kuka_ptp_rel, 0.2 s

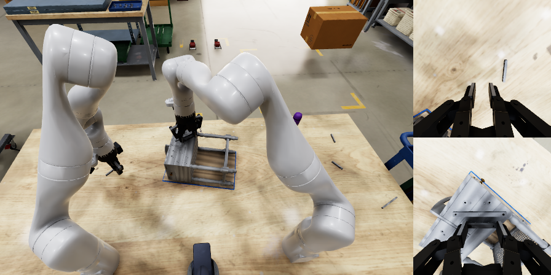R joints 60 43 35 77 -25 68 6, 473 35 161, 0 0 -100, 48 -88 0, 52. L joints 34 36 51 128 -48 38 -84, 394 341 63, 0 0 -100, 70 72 0, 24. Camera -84 -5 821, 63 -4 -77, -7 -100 0

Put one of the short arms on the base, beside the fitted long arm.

R: PTP_REL {A1 -0.14, A2 0.20, A3 -0.12, A4 0.21, A5 -0.09, A6 -0.39, A7 0.17}
R: GRIP(43.0)
